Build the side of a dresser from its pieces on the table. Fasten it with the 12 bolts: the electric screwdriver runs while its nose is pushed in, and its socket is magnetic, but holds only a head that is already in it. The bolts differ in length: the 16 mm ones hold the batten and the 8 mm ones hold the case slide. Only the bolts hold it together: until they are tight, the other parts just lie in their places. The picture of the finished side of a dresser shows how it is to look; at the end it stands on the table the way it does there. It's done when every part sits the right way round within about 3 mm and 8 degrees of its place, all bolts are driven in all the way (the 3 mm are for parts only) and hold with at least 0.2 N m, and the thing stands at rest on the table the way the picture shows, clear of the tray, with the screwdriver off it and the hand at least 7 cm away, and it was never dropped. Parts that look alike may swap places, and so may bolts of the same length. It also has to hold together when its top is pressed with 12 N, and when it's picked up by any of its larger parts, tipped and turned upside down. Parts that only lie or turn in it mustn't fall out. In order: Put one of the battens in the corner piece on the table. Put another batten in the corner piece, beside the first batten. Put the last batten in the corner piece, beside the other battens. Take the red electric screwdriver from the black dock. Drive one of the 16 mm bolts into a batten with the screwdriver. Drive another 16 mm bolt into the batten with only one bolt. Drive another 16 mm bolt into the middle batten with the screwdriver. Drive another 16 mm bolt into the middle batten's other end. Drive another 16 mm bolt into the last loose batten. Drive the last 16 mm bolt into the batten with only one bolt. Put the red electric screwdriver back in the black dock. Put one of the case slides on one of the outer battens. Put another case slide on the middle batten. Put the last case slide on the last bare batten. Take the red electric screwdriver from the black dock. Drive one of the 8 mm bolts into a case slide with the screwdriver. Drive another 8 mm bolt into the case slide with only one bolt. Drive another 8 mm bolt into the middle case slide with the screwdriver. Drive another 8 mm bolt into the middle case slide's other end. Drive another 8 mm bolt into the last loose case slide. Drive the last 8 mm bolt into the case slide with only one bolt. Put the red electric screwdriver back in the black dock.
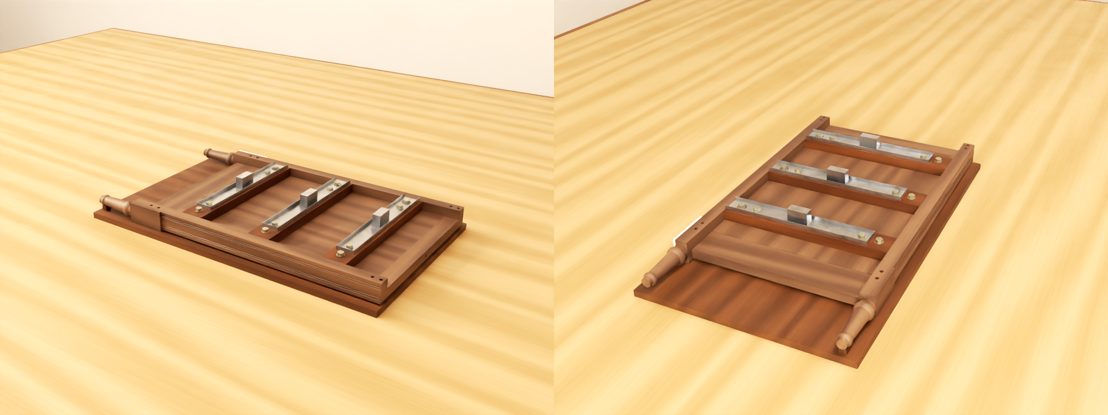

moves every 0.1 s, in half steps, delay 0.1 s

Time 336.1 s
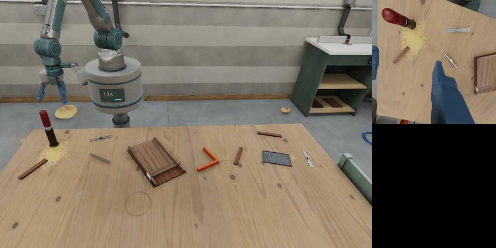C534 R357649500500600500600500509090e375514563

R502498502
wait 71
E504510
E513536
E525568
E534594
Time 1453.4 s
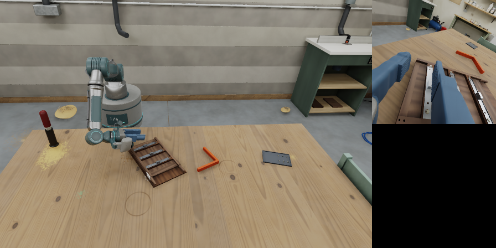C534 R445701511588528539543490411061e382618560

R433420521503538491500
R432420521501536493500
R431422520501536493500
R430424519502536494500
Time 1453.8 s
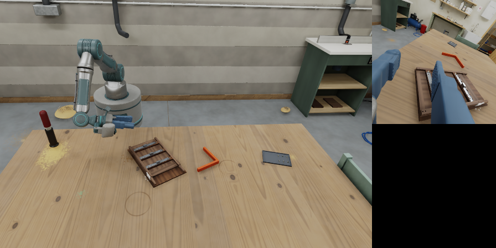C534 R431684515596523513516489402062e372599574

R427426519502536494500
R424428521501536494500
R420432521501538494500
R417432521502538494500
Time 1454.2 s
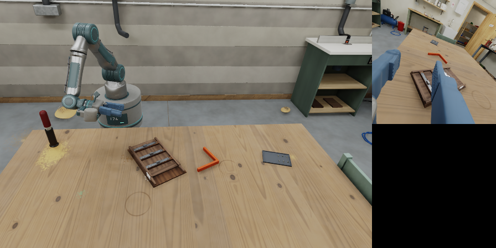C534 R417671519598519490492490401062e366588588

R415436519501538496500
R412442518501538496500
R412446516501540496500
R410450514500540496500
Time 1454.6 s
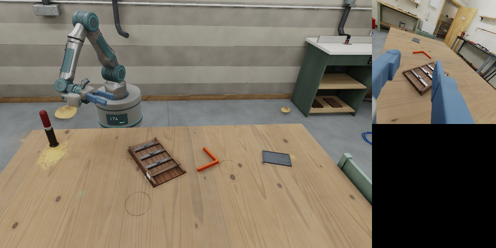C534 R399658523591516462463492407062e362578606

R406458514502540496500
R400466512502540496500
R396472511501540496500
R393480512503540497500
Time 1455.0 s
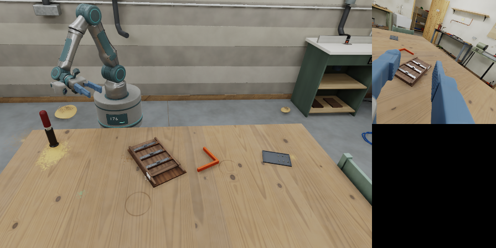C534 R376649526575513435435495424062e363572625

R391494513503538497500
R392506510503538498500
R394518505503536498500
R395528503501532499500
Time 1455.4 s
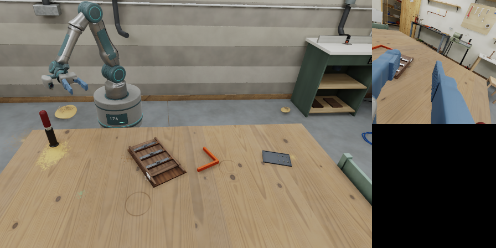C534 R353649528554513417416498445062e361571630

R399542499501530498500
R403550498503526499500
R412560495503518499500
R418568492
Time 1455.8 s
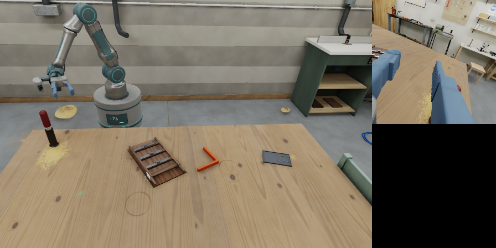C534 R332658528537514408407500463062e350575624

R425574490500504500500
R433574491
R446570491
R456562493
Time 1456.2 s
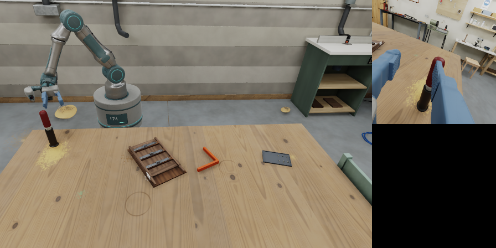C534 R316674526535514407406500465062e332585614

R470550496
R480538497
R490520498
hold
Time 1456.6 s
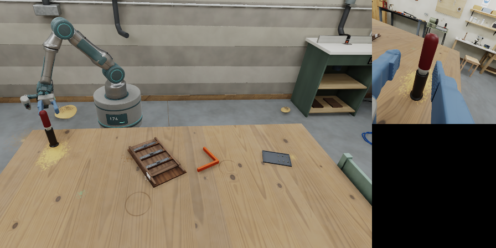C534 R310683525535514407407500465062e325591611

hold
hold
R501498503
hold
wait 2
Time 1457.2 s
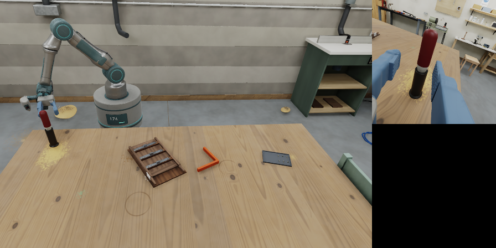C534 R309684525535514407406500465062e324592610

hold
E496501
E478504
E449509
E414516
E384521
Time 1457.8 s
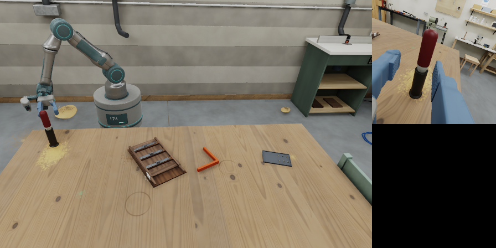C534 R309684525535514407406500465062e324592610

E365525
E361525
E373523
E398518
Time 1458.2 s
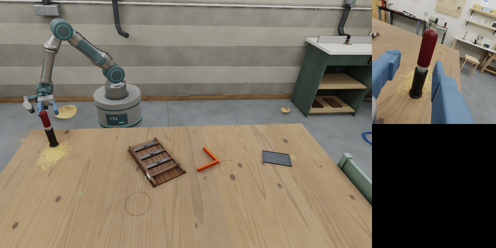C534 R309684525535514407406500465062e324592610

E434512
hold
hold
hold
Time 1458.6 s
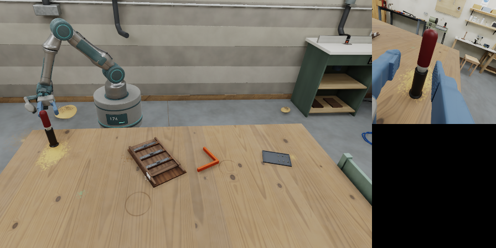C534 R309684525535514407406500465062e324592610

hold
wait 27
R503496499
R507496481
R513496460
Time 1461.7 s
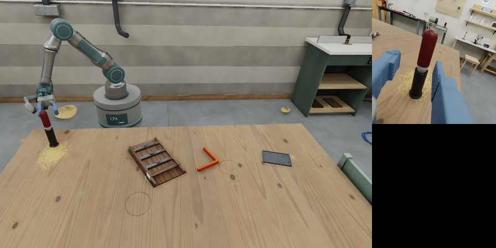C534 R310684524535514407406500465062e324592610

R521498448
R523498449
R523496457
R519496467
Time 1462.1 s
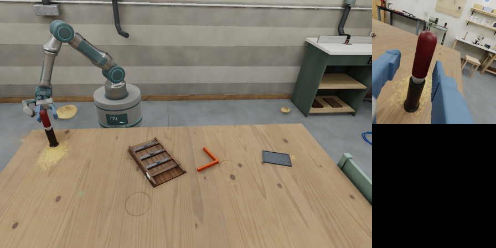C534 R313684513535514407406500465062e327593605

R514496473
R511496481
R509496486
R508496490500500500480
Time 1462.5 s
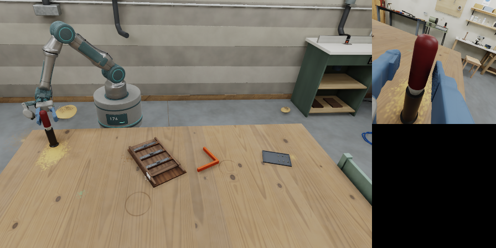C534 R316684507535514407406500465062e329594601

R506498496
R506498502500500500468
R507498505
hold
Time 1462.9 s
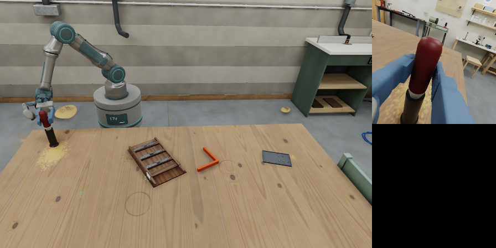C534 R317684507535514407406500465033e330593601

R504498501
R504498501500500500490
R504498501500500500490
R501498503500500500490
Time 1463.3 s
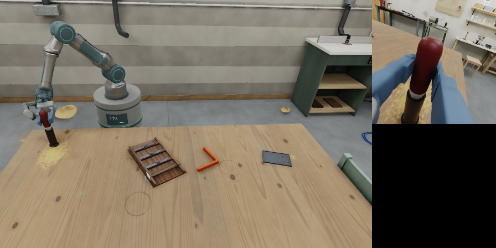C534 R317684507535514407406501465033e330593601

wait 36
R502496501
R504490501499500502500
R503482503
R503464503
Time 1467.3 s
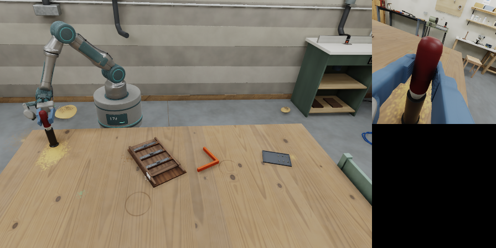C534 R318684506535515407406500465032e331593601

R502450505
R503436503
R501426503
R502414501
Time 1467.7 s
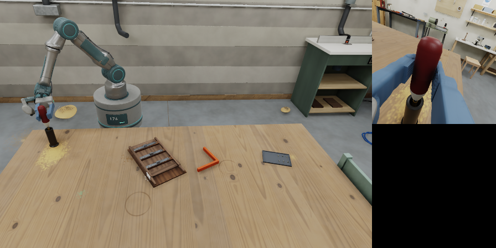C534 R318674507535515407406500465032e337586607

R502404501
R504404501
R503414503
R503438503
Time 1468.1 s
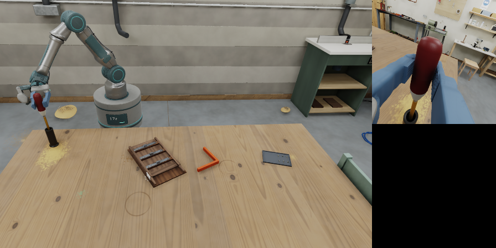C534 R318655507535515407406500465032e345579616

R501458503
R501472503
R501474503
R501482503
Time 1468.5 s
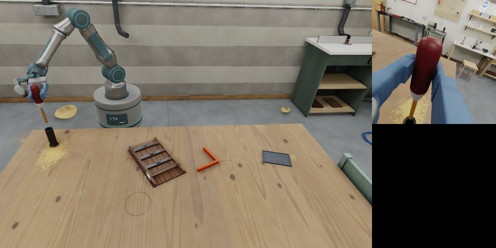C534 R318647507535514407406500465032e348577618

hold
hold
hold
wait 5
B500502500
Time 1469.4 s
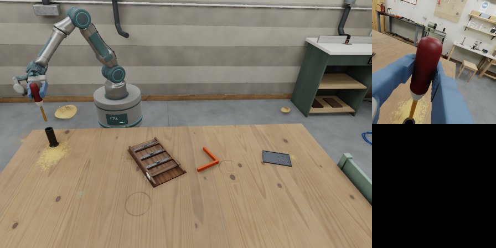C534 R318646507535514407406500465032e348577618

B501506500
B502511500
B503517500
B505523500
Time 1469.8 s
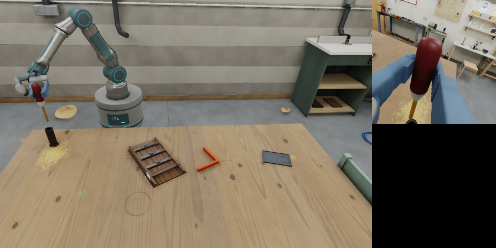C534 R322646507535514407406500465032e353577618

B506529500
B506534500
B507539501
B508544501
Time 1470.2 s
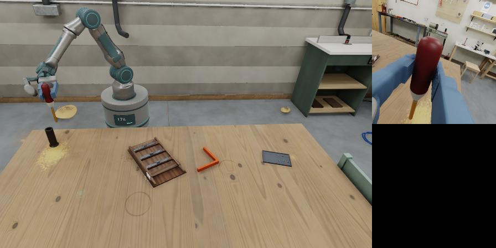C534 R336646506535514407406500465032e367577617

B510549500
B510554500
B511558501
B511561501
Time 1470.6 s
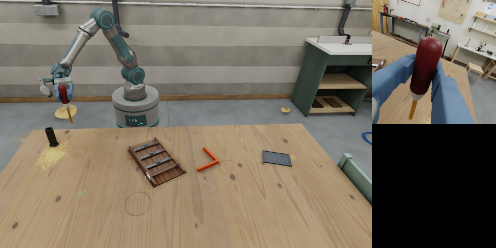C534 R359646504535514407406500465032e389577616

B512564500
B513567500
B513570501
B513572501
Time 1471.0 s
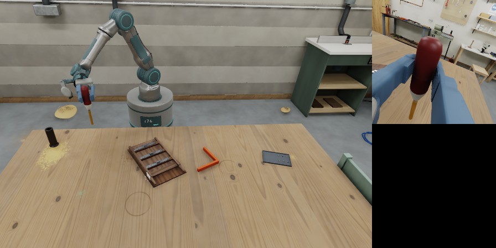C534 R387646502535514407406500465032e418577614

B514574500
B514575500
B514576501
B514576501
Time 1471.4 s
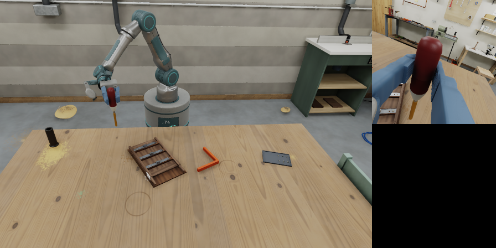C534 R419646500535514407406500465032e450577612

B515575500
B514574500
B514573501
B513572501
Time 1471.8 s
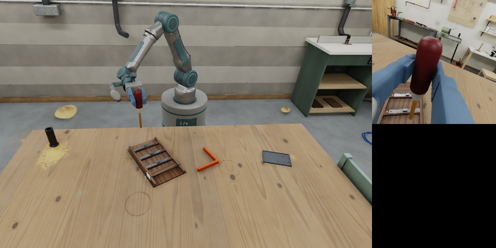C534 R451646498535514407407500464032e481577610

B513570501
B512567500
B512564500
R501496503 B512561500
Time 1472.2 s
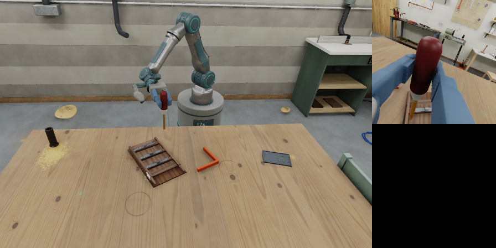C534 R477646496535514407407500464032e503577608

B511557501
B510553501
B509549500
B508544500
